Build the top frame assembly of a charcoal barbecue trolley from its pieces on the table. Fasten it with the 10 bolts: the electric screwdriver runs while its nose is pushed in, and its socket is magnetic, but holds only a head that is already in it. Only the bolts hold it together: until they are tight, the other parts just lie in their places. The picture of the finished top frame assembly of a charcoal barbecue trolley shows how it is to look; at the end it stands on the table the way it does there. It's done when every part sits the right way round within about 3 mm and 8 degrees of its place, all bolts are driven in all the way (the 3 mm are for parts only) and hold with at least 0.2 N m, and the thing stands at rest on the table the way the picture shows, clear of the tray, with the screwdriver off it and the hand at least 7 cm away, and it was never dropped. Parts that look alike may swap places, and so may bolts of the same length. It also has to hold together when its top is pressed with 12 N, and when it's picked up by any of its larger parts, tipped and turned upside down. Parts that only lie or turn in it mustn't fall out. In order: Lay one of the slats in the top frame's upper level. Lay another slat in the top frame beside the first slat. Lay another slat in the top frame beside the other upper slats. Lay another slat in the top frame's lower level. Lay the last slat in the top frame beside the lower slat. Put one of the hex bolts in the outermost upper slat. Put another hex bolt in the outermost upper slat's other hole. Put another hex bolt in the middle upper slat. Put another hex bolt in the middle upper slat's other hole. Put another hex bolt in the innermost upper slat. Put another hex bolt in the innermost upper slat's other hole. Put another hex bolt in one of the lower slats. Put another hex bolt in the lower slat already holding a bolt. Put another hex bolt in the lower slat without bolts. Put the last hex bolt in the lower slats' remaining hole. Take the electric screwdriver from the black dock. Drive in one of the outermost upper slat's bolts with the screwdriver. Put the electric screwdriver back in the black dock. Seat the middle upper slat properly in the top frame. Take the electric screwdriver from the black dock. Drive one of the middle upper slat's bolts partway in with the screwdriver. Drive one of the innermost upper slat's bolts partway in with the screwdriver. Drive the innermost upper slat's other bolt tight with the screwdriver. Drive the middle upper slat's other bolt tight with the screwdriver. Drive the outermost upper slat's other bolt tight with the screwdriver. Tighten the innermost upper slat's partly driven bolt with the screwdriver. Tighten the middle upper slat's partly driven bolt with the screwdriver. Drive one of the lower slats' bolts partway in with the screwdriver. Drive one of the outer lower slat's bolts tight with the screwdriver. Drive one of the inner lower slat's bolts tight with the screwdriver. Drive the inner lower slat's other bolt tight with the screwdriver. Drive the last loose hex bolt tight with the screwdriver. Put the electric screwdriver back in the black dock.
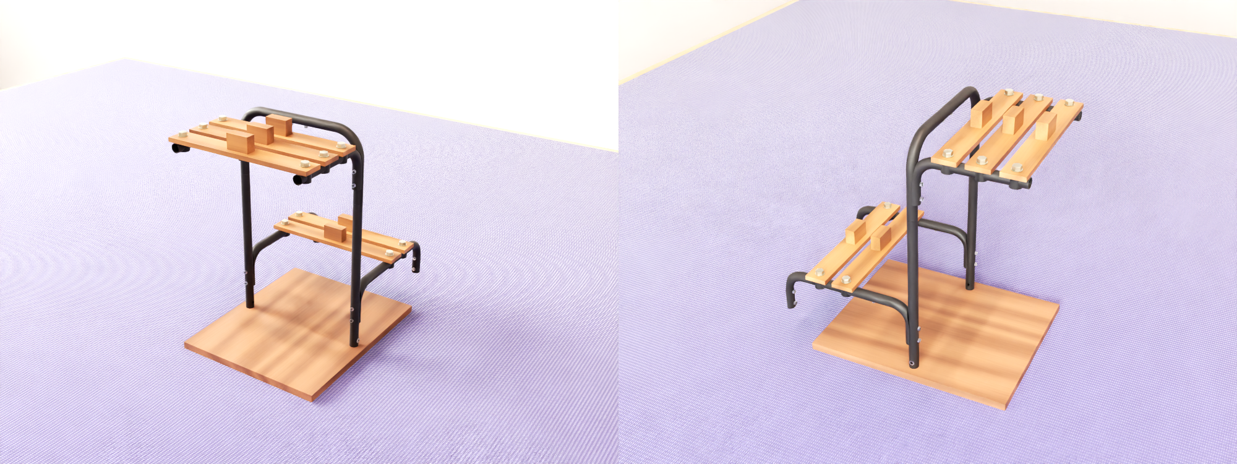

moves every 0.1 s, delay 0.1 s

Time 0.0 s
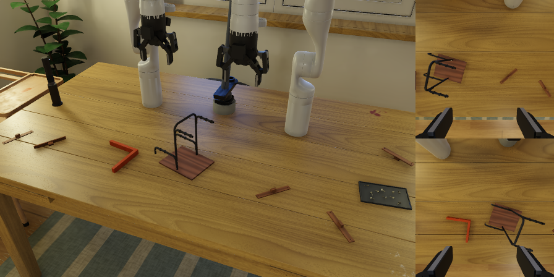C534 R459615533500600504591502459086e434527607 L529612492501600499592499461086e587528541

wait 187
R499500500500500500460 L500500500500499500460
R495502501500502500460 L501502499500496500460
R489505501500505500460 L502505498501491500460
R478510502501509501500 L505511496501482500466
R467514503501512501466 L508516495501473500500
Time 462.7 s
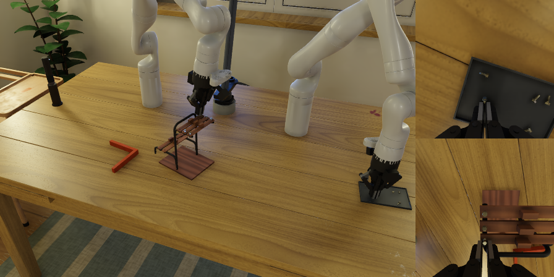C534 R495652519490599511434502425006e456546563 L635696466501600500600499503002e619550500

hold
hold
hold
hold
hold
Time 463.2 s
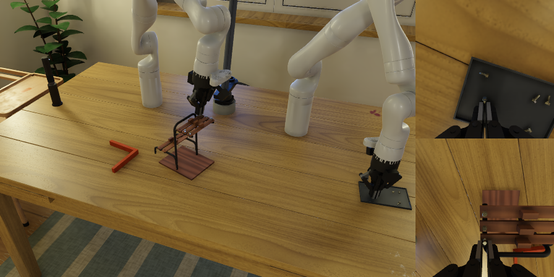C534 R495652519490599511434502425006e456546563 L635696466501600500600499503002e619550500

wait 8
R500501500500500500514
R500501500500500500508
hold
hold
hold
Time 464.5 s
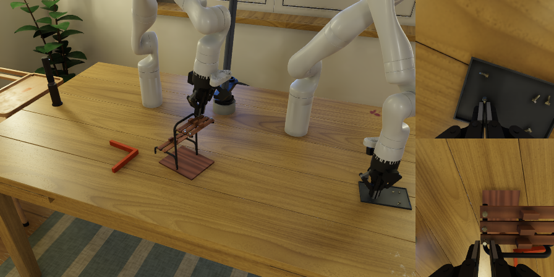C534 R495652519490599511434502425014e456546562 L635696466501600500600499503002e619550501

hold
hold
hold
hold
hold
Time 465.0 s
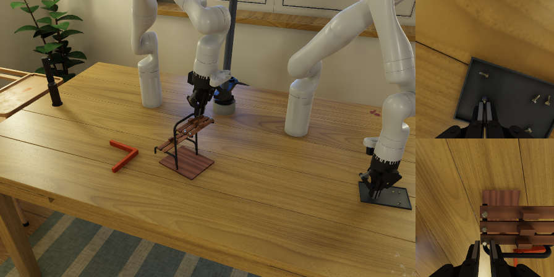C534 R495652519490599511434502425014e456546562 L635696466501600500600499503002e619550501

hold
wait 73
L500500500
R501495499 L500495500
R502489499500501500500 L500489500500501500500
R508482497499506499500 L498479500500506501500
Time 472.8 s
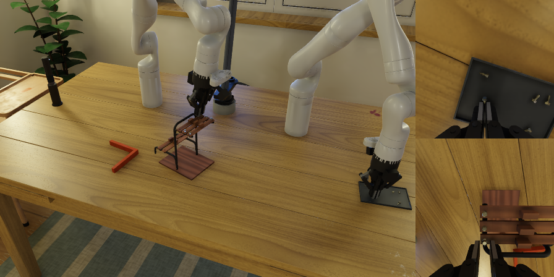C534 R495652519490599511434502425014e456546563 L635696466501600500600499503002e619550501

R514479496498513497500 L496474503502512501500
R521484494496523495500e509494513 L493478505503522502500e513491520
R527494494496531493504e519492519 L490489508504531504500e529500517
R528499495497534492500e523494520 L490495509504534505500e533505513
R525499494498533492500e522495520 L490496509503533505500
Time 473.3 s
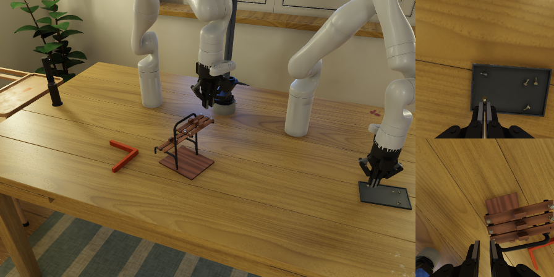C534 R504644516500600508413504450015e460544568 L632686467499600503596502472002e624545510

R525498495499531491500e516496516 L490497509503532506500
R525499496500531491500 L489497509503532506500
R525499495501531491500 L489497508503532507500
R525500495503530491500 L489496508502532507500
R524501495505530491500 L490497509502532508500
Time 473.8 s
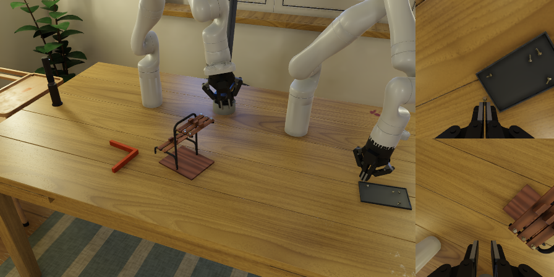C534 R518643513519598501402519508018e467542575 L627684469492599511561513422002e634548513

R525501496506530490500 L489497509501531508500
R525503496506530490500 L489497508501531509500
R525504495507529489500 L489497508500531509500
R525505495509529489500 L490497509500531510500e515510500
R524507495510529489500 L489497509500531510500
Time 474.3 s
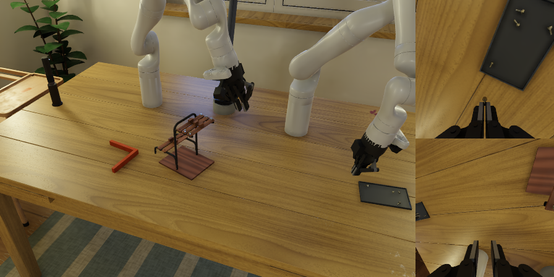C534 R532644510536593497426530560018e469542575 L620682472487597519504520402002e644553515

R525508496511528489500 L489497508500531511500
R524509496512527488500 L489497508500531511500
R525511496514526488500 L489496509499530512500
R525512495515527487500 L489497509498531513500
R525512496516526487500e505508490 L489497509498531513500
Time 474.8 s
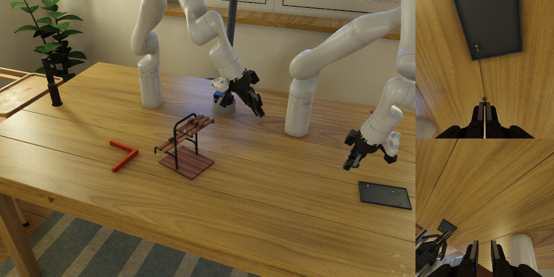C534 R545648507552585494474523594018e471544572 L612681476481594528446513417002e652560515

R525513496517525487500 L489497509498531514500
R526513496518525486500 L489496509498531514500
R526514496520524486500 L489497509498530515500
R524513495520523486500 L488496508497530515500
R525513496520521486500 L489496508497530516500
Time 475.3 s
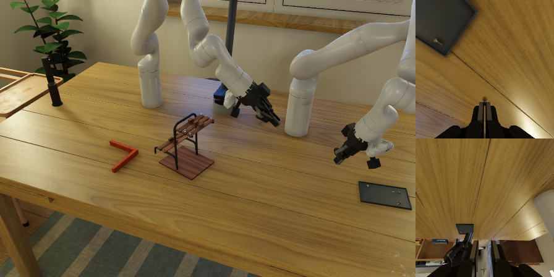C534 R558656504568573492523490597018e473550565 L605678481476590536408491461002e662570514

R526514496520519487500 L489496509496531517500
R525514496517515489500 L489497509496531518500
R523513497511509492500 L488496510496530518500
R519511497505505495500 L488496509495529519500
R515510498 L488497509495529520500
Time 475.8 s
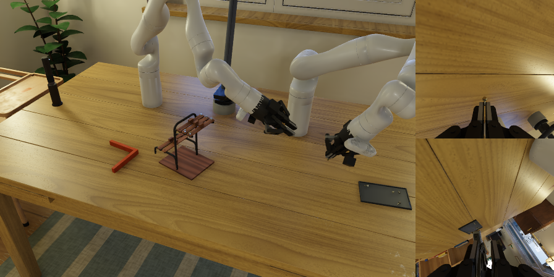C534 R570663502578562491544456578018e476559555 L598675486471585544408463513002e671585511

R512507500500500499500 L489497509495529520500
R507503500 L488496509494529520500
R502501500500500500500 L488496509494528521500
L488496510494528522500
L488496510493528523500
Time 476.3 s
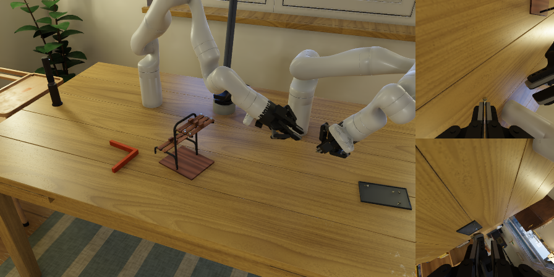C534 R576667502579560491545452575018e478563553 L591672494467578552453438563002e676602507

L488496510492528524500
L488496509492528524500
L488496509493526523500
L488497508493523521500
L491498506494518517500
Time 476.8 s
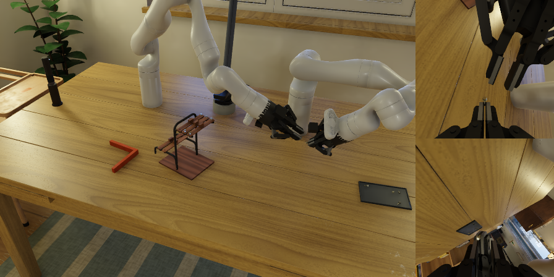C534 R576667502579560491545452575018e478563553 L587669499463572559513442580002e677623503

L494498505496512512500
L497499503498506507500
hold
hold
hold
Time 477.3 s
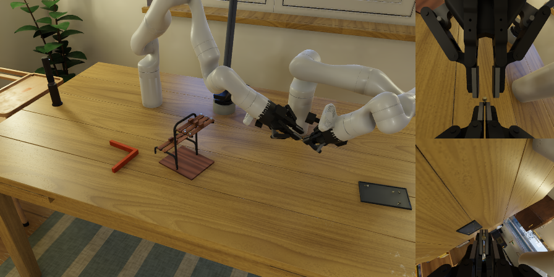C534 R576666502579560491545452575018e478563553 L585668502461568562545455577002e676631501

hold
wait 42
R501501499
R505504499
R507506499
R507505500
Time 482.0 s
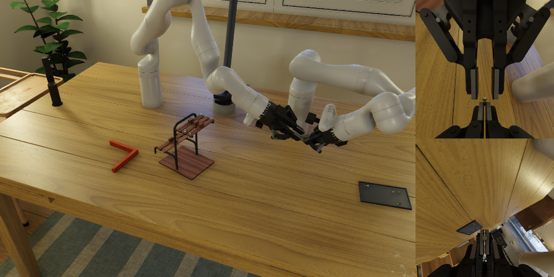C534 R577667501579560490545452575018e479564552 L585668502461568562544455577002e677631501

R504503499
R502502500
hold
hold
hold
